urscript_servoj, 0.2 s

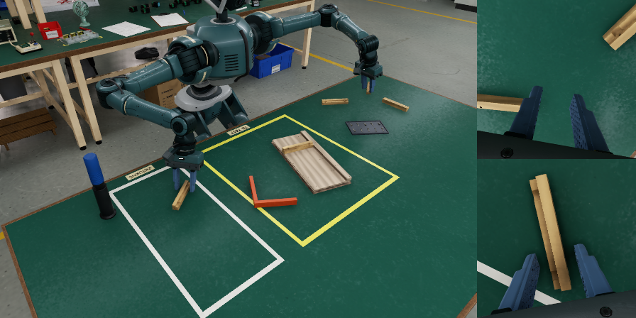R joints 114 98 -120 112 -110 82 77, 348 -528 779, 12 -23 -97, -87 -48 0, 42. L joints 109 55 -114 88 -94 85 -76, 518 393 845, 8 25 -97, -95 30 0, 33. Torso joints 254. Base. Camera 1057 -1053 1535, -54 59 -60, 75 67 -1
servoj([1.9901, 1.7156, -2.1029, 1.9535, -1.9247, 1.4253, 1.3508]) # right
rq_move(159) # right
servoj([1.9018, 0.9647, -1.9922, 1.5422, -1.6373, 1.4914, -1.3254]) # left
rq_move(179) # left
set_torso([0.254])
set_base([0.000, 0.000, 0.0000])

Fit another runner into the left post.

servoj([1.9863, 1.7165, -2.1068, 1.9531, -1.9277, 1.4163, 1.3521]) # right
